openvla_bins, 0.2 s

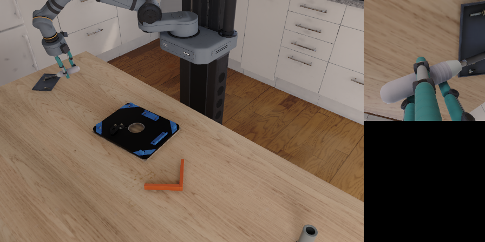R -564 -247 1604, 10 62 77, -86 44 -24, 45. Base. Camera 1651, 0 -77 -64

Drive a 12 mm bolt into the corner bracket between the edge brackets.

125 127 129 128 128 128 60 128 128 128
